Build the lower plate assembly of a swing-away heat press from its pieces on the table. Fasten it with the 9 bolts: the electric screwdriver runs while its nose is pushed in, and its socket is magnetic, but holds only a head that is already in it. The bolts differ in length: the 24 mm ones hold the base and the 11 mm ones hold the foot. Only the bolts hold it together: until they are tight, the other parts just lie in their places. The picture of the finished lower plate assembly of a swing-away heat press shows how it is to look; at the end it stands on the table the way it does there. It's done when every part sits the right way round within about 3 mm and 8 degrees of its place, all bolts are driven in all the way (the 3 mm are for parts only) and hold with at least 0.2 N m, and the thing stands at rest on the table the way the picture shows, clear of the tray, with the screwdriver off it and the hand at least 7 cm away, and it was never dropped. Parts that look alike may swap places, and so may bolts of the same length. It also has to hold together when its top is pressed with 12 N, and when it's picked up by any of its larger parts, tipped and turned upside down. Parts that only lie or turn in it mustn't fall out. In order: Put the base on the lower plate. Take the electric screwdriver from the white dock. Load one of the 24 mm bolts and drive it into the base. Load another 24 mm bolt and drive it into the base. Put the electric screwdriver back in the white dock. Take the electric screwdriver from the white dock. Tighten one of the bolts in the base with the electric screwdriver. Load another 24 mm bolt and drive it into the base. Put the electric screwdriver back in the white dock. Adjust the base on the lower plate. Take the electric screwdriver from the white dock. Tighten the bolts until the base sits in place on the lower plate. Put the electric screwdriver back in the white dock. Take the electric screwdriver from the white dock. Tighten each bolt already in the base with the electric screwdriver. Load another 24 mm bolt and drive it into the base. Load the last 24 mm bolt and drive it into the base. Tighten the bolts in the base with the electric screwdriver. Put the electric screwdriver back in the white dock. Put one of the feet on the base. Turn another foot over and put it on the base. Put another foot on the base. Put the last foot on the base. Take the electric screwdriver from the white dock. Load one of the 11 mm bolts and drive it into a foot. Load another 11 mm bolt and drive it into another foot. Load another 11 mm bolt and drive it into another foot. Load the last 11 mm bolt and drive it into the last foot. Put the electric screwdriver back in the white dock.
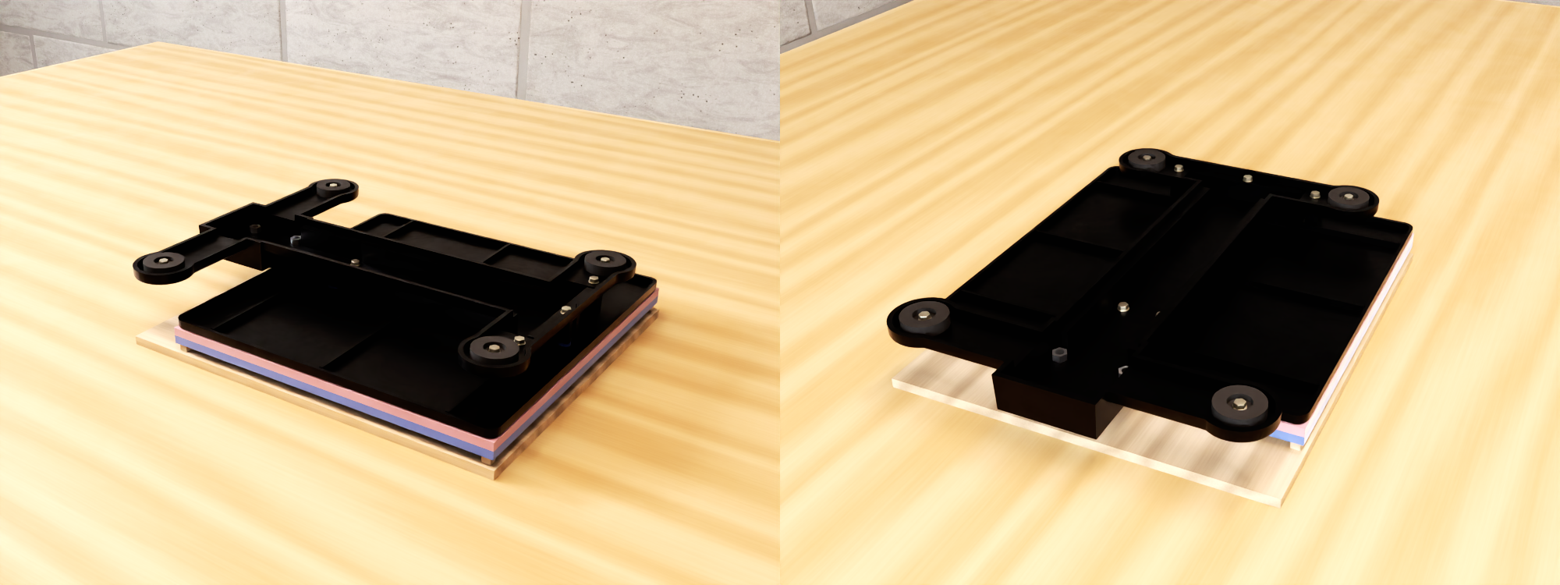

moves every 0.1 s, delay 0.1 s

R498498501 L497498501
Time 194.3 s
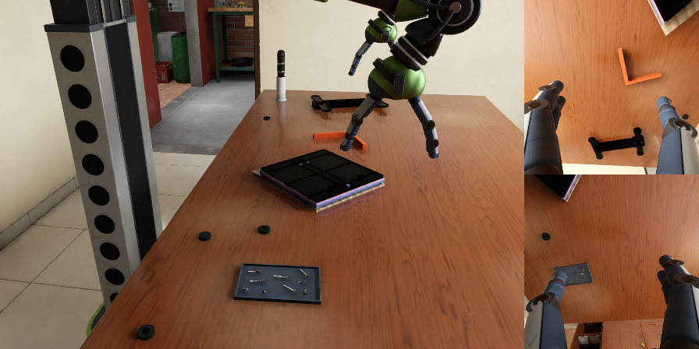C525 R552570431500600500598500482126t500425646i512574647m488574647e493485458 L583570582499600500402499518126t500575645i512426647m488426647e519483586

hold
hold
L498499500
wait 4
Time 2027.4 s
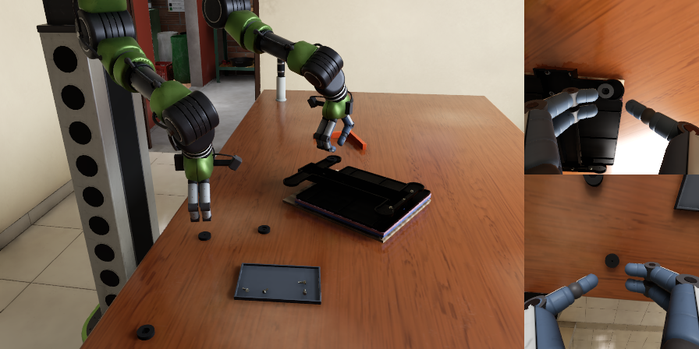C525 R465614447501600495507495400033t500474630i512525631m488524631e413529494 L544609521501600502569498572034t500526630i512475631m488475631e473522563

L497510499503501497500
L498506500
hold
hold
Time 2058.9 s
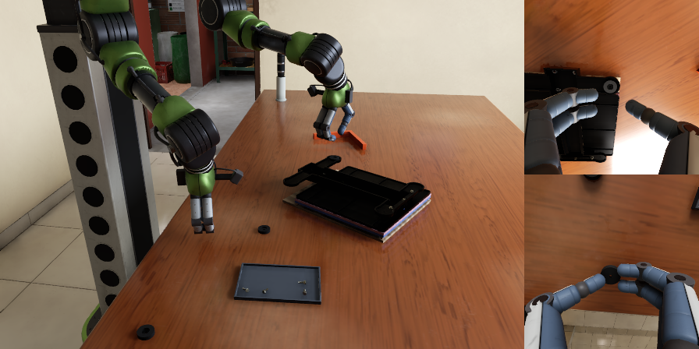C525 R467621448503600496508496400015t500483628i512516630m488515630e415529492 L544599522499600501569500572034t500526630i512475631m488475631e470524566

R528479535506488481500 L493472524480501523500
R534483543508485477500 L492473528475502526500
R538486548510483474500m500495498 L492474530472504528500
R541487550511482473500 L491475531470507527500
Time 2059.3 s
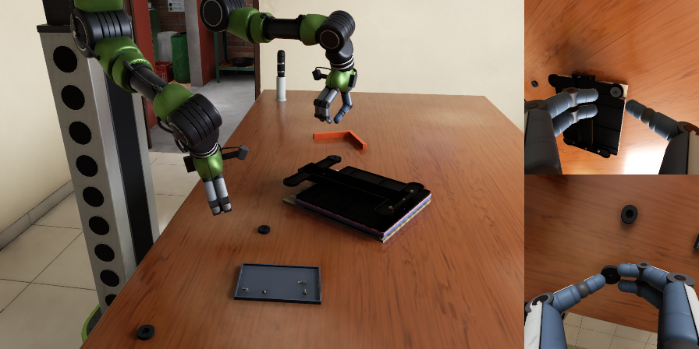C525 R476615458522597504521500402015t500484628i512516631m488515631e411528495 L541591529476595480566531569034t500526630i512475631m488475631e470525573

R543488551512482473500 L491476531468509526500m500501500
R543488551513483473500 L491477530466510524500
R544488551514483474500 L491478529465510522500
R544489551515483475500 L491479528464510519500
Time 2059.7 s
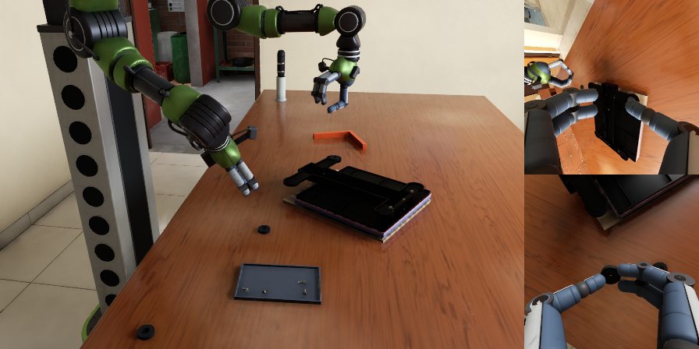C525 R491610477548584525542503409014t500484628i512516631m488515631e409528493 L537583539446569452555572542034t500526630i512475631m488475631e475525582

R544489551515484476500 L491480527463509516500
R543487551516485476500 L491482524465508513500
R540485551516486476500 L490485519469506511500
R536481551517488475500m500495497 L488489512475505508500
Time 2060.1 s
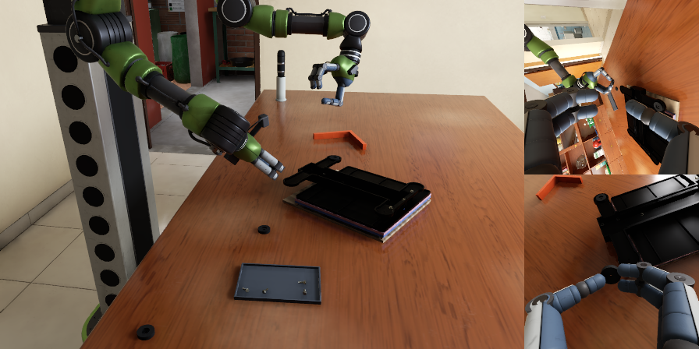C525 R505606493561565546557505418014t500484628i512516631m488515631e414529487 L534577546432538437544590506034t500526630i512475631m488475631e479524587

R531477552518490474500 L487493504482503505500
R525473552518493472500 L484498495489502503500
R520469553519494471500 L482501489
R517465553519496471500 L482503487
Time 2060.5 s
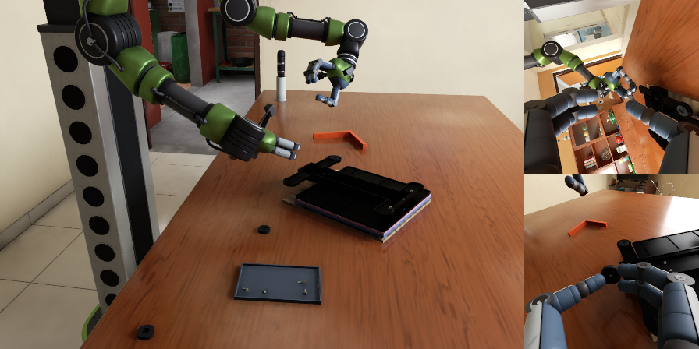C525 R514598510570536562566502425014t500484628i512516631m488514631e419530483 L530575546429524434540591490034t500526630i512475631m488475631e479524588

R514463554519496472500 L484503487499500500500
R513463554518497473500 L487503490
R514464552517498475500 L490502492
R512467546515499478500
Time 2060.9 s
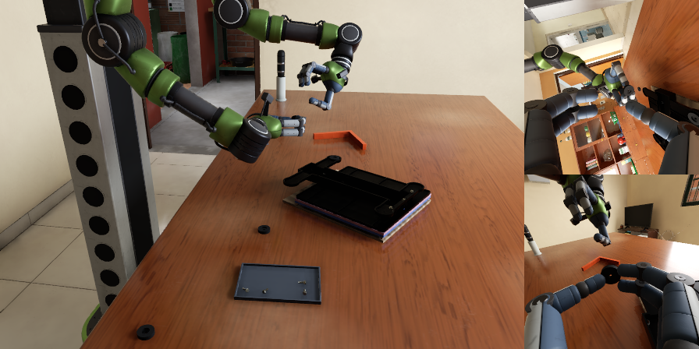C525 R519586527573502569569497427014t500484628i512516631m488514631e424530482 L526576542429524434540591489034t500526630i512475631m488475631e475525587

R510472538513499482500
R506480529509500487500
R504486520506500491500t500504498
R502492512
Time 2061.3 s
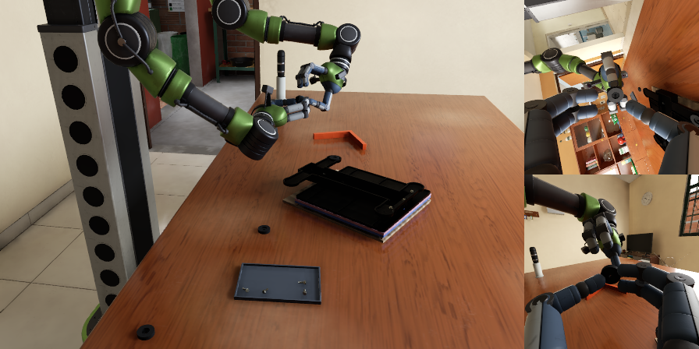C525 R522578537571482568568494427014t500484628i512516631m488514631e429530482 L525576541429523434540591489034t500526630i512475631m488475631e474525587

R501495506502500497500
hold
hold
hold
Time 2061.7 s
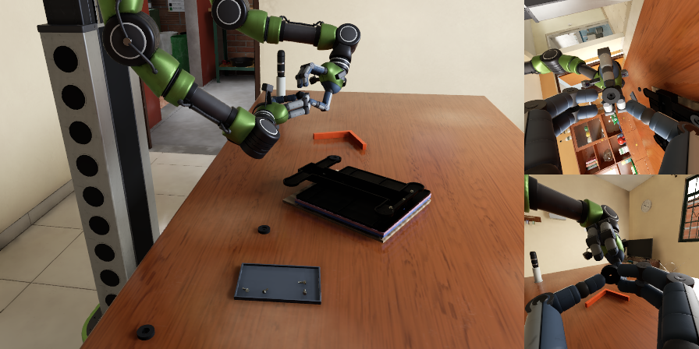C525 R522577539571479568568494427014t500483628i512515631m488514631e431530482 L525576541429523434540591489034t500526630i512475631m488475631e474525587

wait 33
Rm500495497
hold
hold
hold
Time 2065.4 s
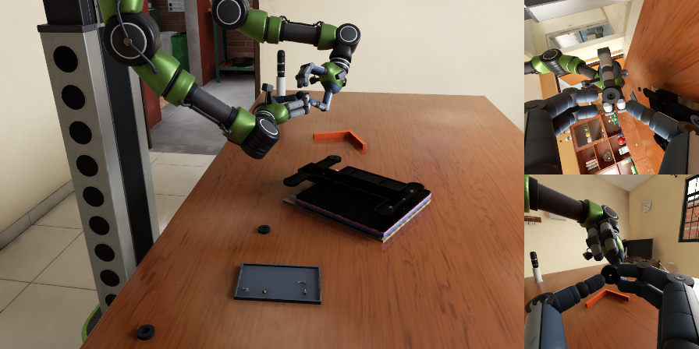C525 R522577539571479568568494427014t500483628i512515631m488514630e431530482 L525576541429523434540591489034t500526630i512475631m488475631e474525587

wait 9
Lt500499500
L497500499t500497499i500502499m500502499
L495500497t500495498i500503499m500503499
L492501495t500494497i500505498m500504498
L491501494t500495498m500504499
L491501495t500502502i500500501m500500501
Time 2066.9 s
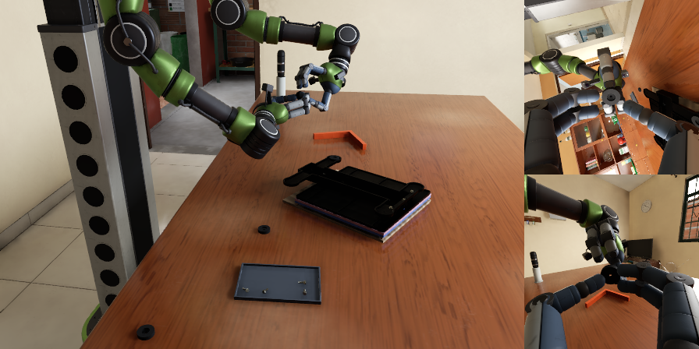C525 R522577539571479568568494427014t500483628i512515631m488514630e431530482 L524577541429523434540591489025t500521627i512478629m488479629e473526587

L493501496
hold
hold
Lm500499500
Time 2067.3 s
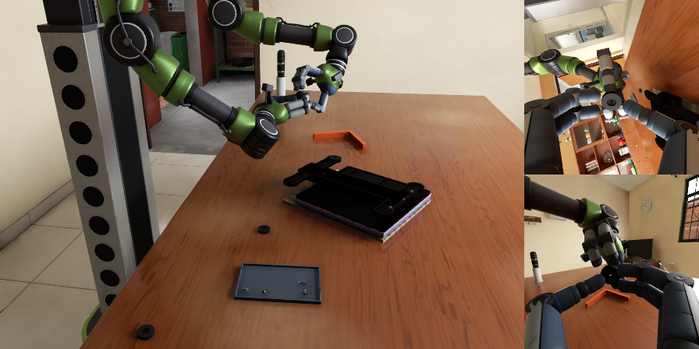C525 R522577539571479568568494427014t500483628i512515631m488514630e431530482 L522577539429524434540591489028t500524630i512478631m488478630e471526587

Lt500495500i500505500m500505500
Lm500505500
Lt500495500i500505500m500505500
Lt500495500i500505500m500505500
Lt500497500i500505500m500505500
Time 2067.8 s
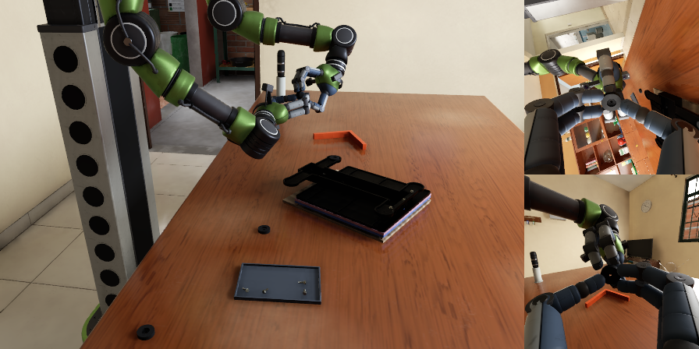C525 R522577539571479568568494427014t500483628i512515631m488514630e431530482 L522577539429524434540591489019t500519630i512483631m488483630e471526587

Lt500500499i500502500m500500499
Lt500497498i500501499m500501499
Lt500495497i500503498m500503498
Lt500494497i500504497m500504498
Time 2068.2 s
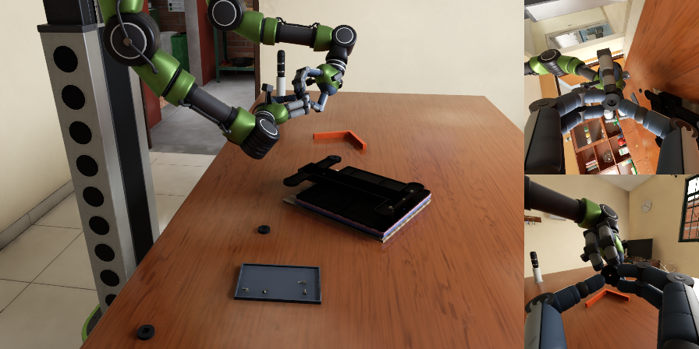C525 R522577539571479568568494427014t500483628i512515631m488514630e431530482 L522577539429524434540591489016t500517629i512484631m488484630e471526587

hold
Rt500504498
hold
hold
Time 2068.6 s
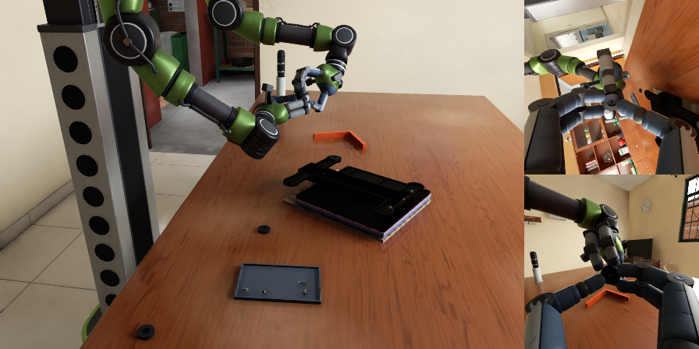C525 R522577539571479568568494427014t500483629i512515631m488514630e431530482 L522577539429524434540591489015t500516629i512484631m488484630e471526587

hold
hold
hold
Rm500496498
Lt500495498
hold
hold
Lm500505498
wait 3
Rt500503499m500497499
Rt500501500i500499500m500499500
Rt500499500i500501500m500501500
Rt500498500i500503500m500502500 Li500504498
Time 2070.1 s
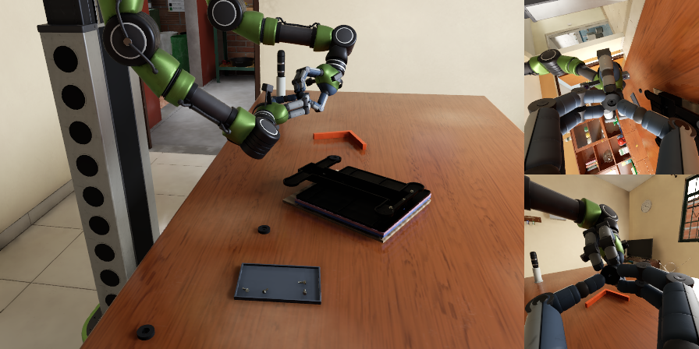C525 R522577539571479568568494427015t500483629i512515631m488514630e431530482 L522577539429524434540591489015t500516629i512484631m488484630e471526587

Rt500497500m500503500
Rt500498500
Ri500502500m500503500 Lt500495497
Rt500499500i500502500
Rt500497501i500504500m500505501
hold
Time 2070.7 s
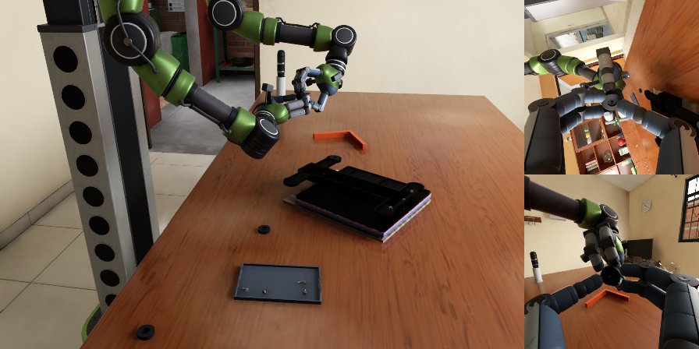C525 R522577539571479568568494427023t500480629i512520631m488519630e431530482 L522577539429523434540591489015t500516629i512484630m488484630e471526587

hold
hold
Rt500496500i500503500m500504500
Ri500503500 Li500504499
hold
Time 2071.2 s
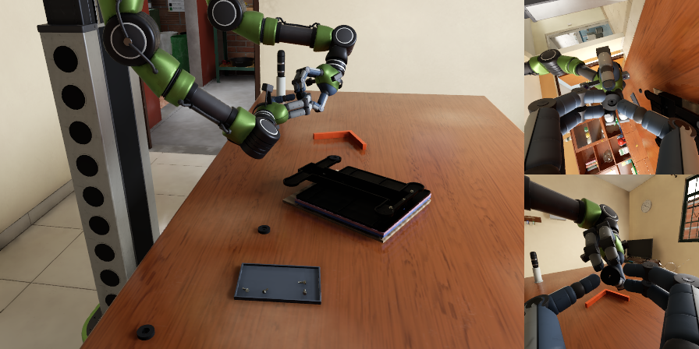C525 R522577539571479568568494427032t500475630i512524631m488524631e431530482 L522577539429524434540591489015t500516629i512484631m488484630e471526587

Rm500501500
hold
hold
R499500499
R498500498
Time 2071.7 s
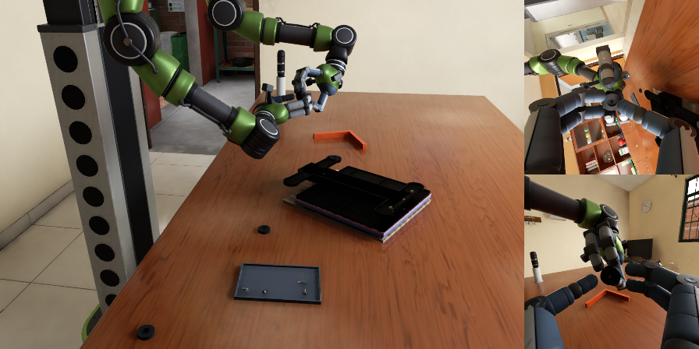C525 R522577539571479568568494427034t500474630i512525631m488525631e431530482 L522577539429524434540591489015t500516629i512484631m488484630e471526587

R496501497
R493502494
R489503491
R485503487
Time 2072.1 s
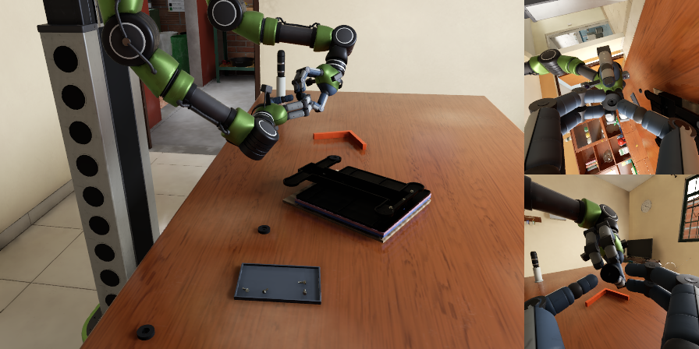C525 R521578538571479568568494427034t500474630i512525631m488525631e430530482 L522577539429523434540591489015t500516629i512484631m488484630e471526587

R483504485
R483504484
R484504485
R488503489
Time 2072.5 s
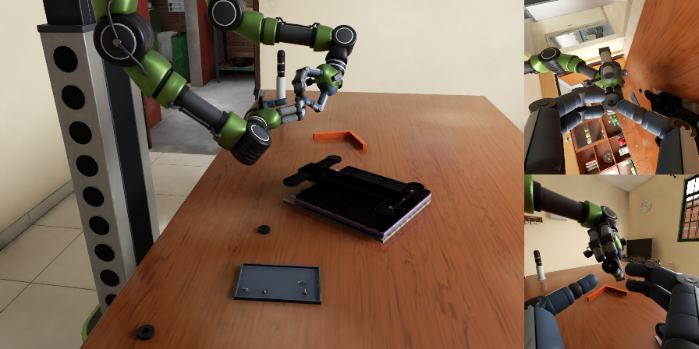C525 R516579533571479568568494427034t500474630i512525631m488525631e427530482 L522577539429524434540591489015t500516629i512484631m488484630e471526587

Lm500504499
hold
hold
hold
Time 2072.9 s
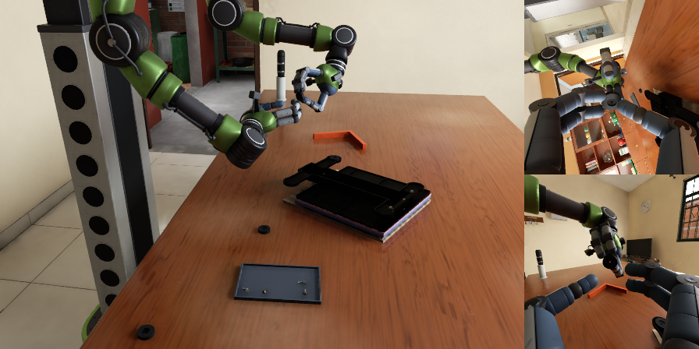C525 R514580531571479568568494427034t500474630i512525631m488525631e425530481 L522577539429524434540591489015t500516629i512484631m488484631e471526587

hold
hold
hold
hold
hold
hold
hold
Lm500505498
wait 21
Lm500505497
hold
hold
hold
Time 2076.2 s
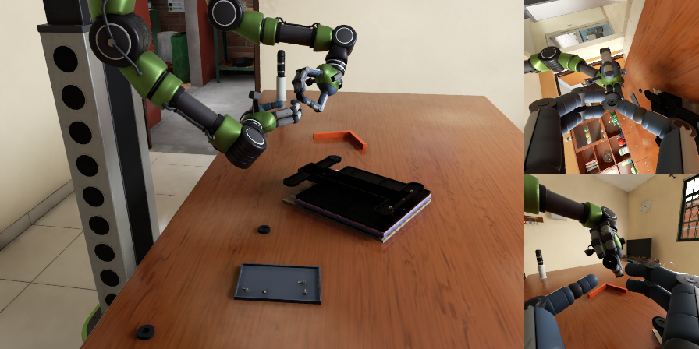C525 R514580531571479568568494427034t500474630i512525631m488525631e425530481 L522577539429524434540591489015t500516629i512484631m488484631e471526587

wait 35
Lm500504498
hold
hold
R499499499 L499500498501501499500
R498499495499501501500 L498501496503501497500
R497499488499503502500 L497503490506503494500
R496499477498506504500 L496505483510504489500
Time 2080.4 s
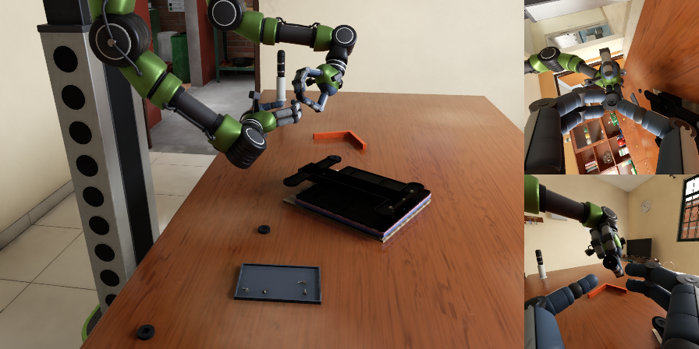C525 R514580530571480567568494427034t500474630i512525631m488525631e424530481 L522577539429526435541591491015t500516629i512484631m488484631e471527587

R495499465497509506500 L494508473514506483500
R494498452496512509500 L493512464518508477500
R492498442496515511500 L491515456520510472500
R491498436496518513500 L490517451521512468500
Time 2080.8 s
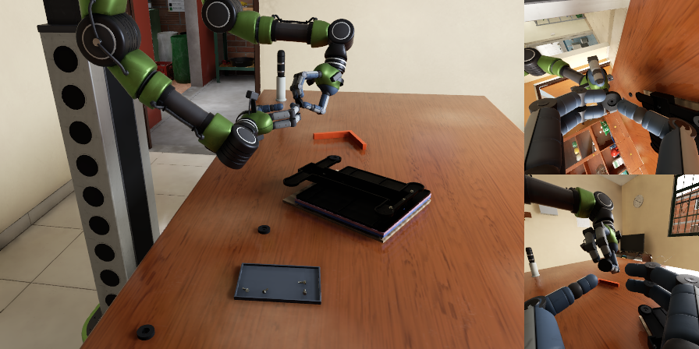C525 R513580519578487561561496421034t500474630i512525631m488525631e415530484 L520581531431547445556583501015t500516629i512484631m488484631e466528583

R491499433496520514500 L489519447521514466500
R491499431496522515500 L488521445520515465500
R490499431496522516500 L488522443518517464500
R490498431496522516500 L487522441516518464500
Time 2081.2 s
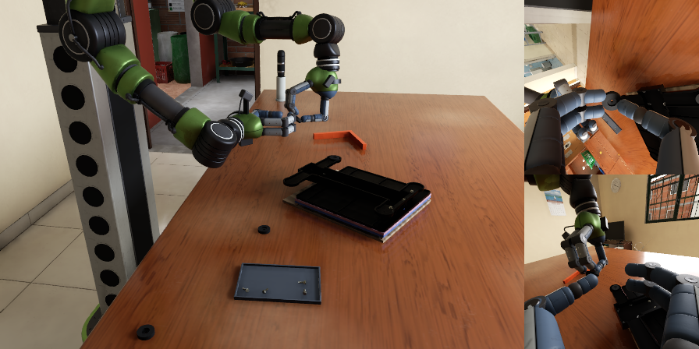C525 R511580498590503544544500410034t500474630i512525631m488525631e407528492 L518588515447579470582557507014t500516629i512484631m488484631e461528578

R491498431497522517500 L487523442514519465500
R492498430497521517500 L487524444512520467500
R492499430498521517500 L488526450510519471500
R492498430498520517500 L490527459508516476500
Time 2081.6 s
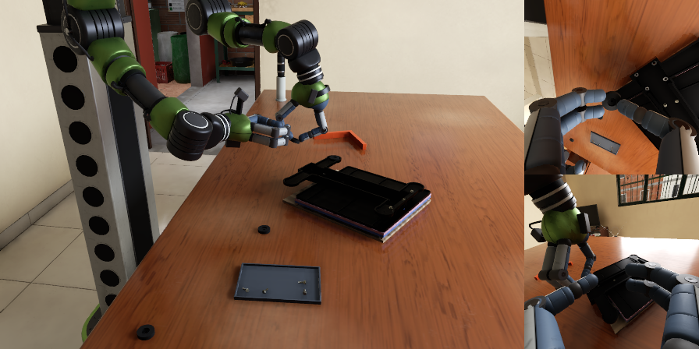C525 R509580476595521523523502403034t500474630i512525631m488525631e407527500 L515596498476597492597524495014t500516629i512484631m488484631e459527570

R492498431498519517500 L492526470505512482500
R493497431498517517500 L495524481503508489500
R493497430498516517500 L496520490501505494500
R493497430499515517500 L498514496m500505498
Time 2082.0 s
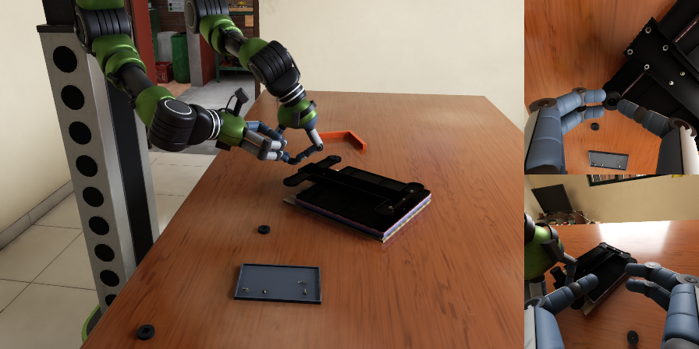C525 R507580454592538504503503400034t500474630i512525631m488525631e412528500 L514605488494600501598506483014t500515628i512485631m488484630e460525564

R492497430499515517500 L498510499
R492497431500514517500
R493497436500513516500
R494498443500511515500
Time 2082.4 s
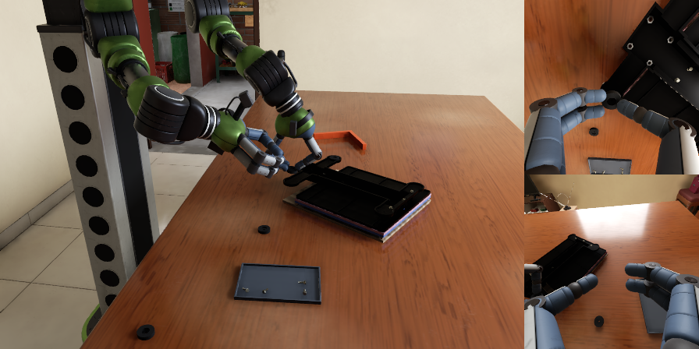C525 R505580434585552492489502401034t500474630i512525631m488525631e417529495 L514608488495600501598505481014t500515628i512485631m488484630e460525563

R495498455500509512500 L500499501
R496498467500507509500
R497498479
hold
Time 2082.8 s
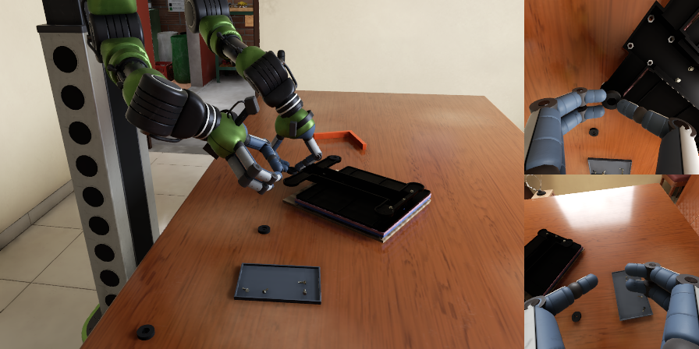C525 R504580417575564483478500402034t500474630i512525631m488525631e422530486 L514608487495600501598505481014t500515628i512485631m488484630e460525563

R499499496500501501500
hold
hold
hold
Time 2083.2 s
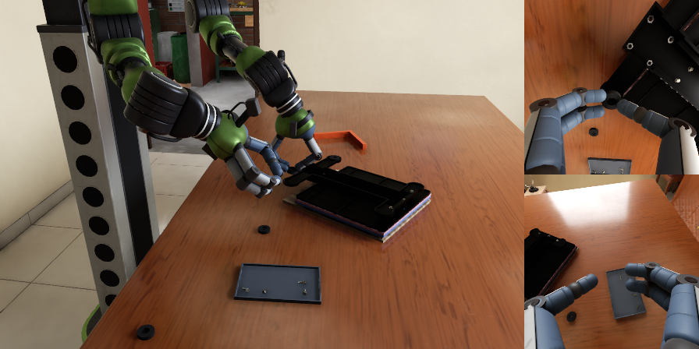C525 R503580415574565482477499403034t500474630i512525631m488525631e422530485 L514608488495600501598505481014t500515628i512485631m488484630e460525563

hold
hold
hold
Li500504498
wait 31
L499500501
L499502501
L499505501
L499506500
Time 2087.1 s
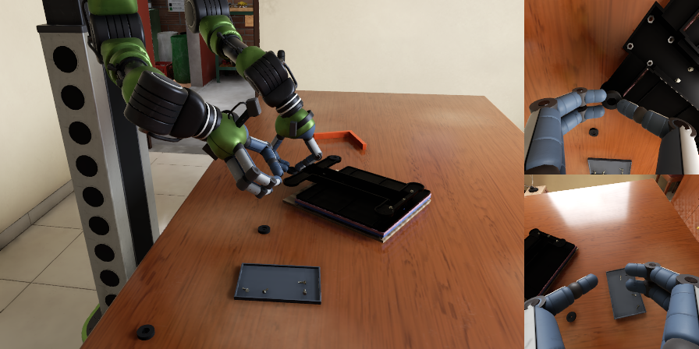C525 R503580415574565482477499403034t500474630i512525631m488525631e422530485 L514608488495600501598505481014t500515628i512485631m488484630e460525563

L499507500
L498507500
L498507501
L499507501
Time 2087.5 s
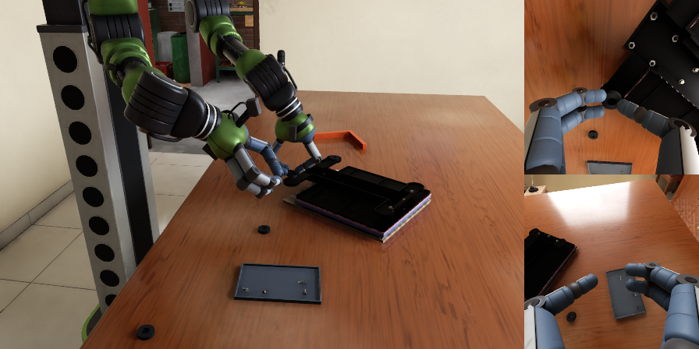C525 R503580415574565482477499403034t500474630i512525631m488525631e422530485 L514610487495600501598505481014t500515628i512485631m488484630e460525562

L499507501
L499506501
L499505501
L499504501
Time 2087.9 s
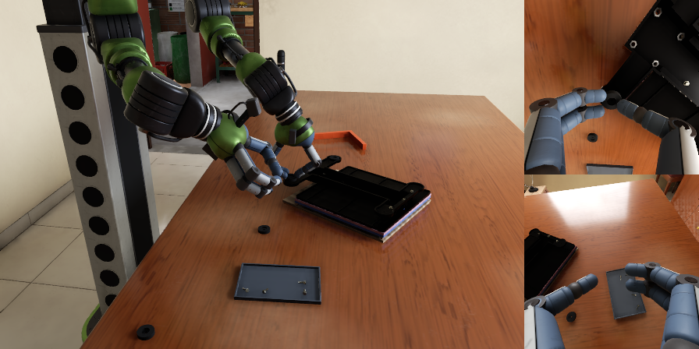C525 R503580415574565482477499403034t500474630i512525631m488525631e422530485 L513613487495600501598505481014t500515628i512485631m488484630e461524561

hold
L499502501
L499502501
L499502501
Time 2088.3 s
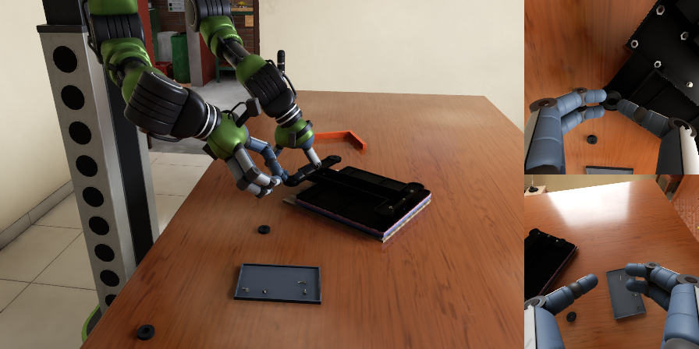C525 R503580415574565482477499403034t500474630i512525631m488525631e422530485 L513614487495600501598505481014t500515628i512485631m488484630e461524561

L500502501
hold
L499499501
L499499501
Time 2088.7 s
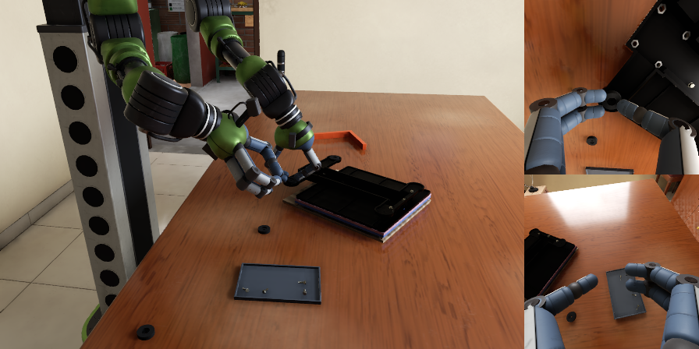C525 R503580415574565482477499403034t500474630i512525631m488525631e422530485 L513615487495600501598505481014t500515628i512485631m488484630e461524560

hold
hold
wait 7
Lt500496499i500503499m500503499
L500499501t500499500i500501500m500501500
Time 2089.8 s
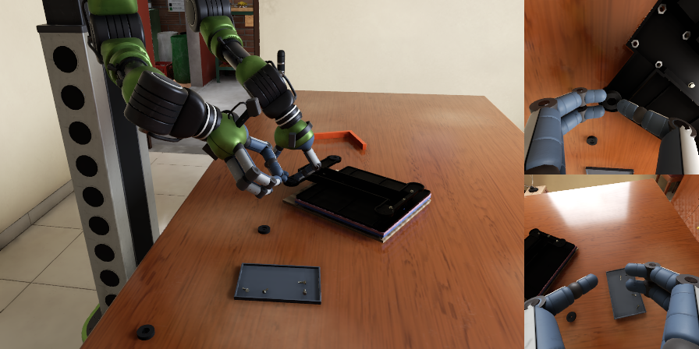C525 R503580415574565482477499403034t500474630i512525631m488525631e422530485 L513614487495600501598505481014t500515628i512485631m488484630e461524560

Lt500501500i500499500m500499500
Lt500502500i500498500m500498500
hold
hold
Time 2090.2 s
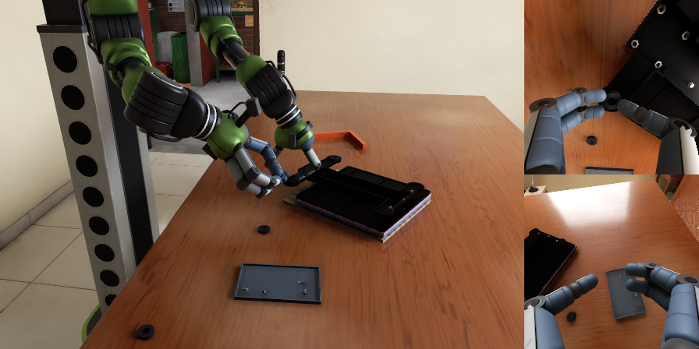C525 R503580415574565482477499403034t500474630i512525631m488525631e422530485 L513614487495600501598505481016t500516629i512484631m488483631e461524560

L499499501t500502500i500497500m500498500
Li500497500
L499498501i500497500
hold
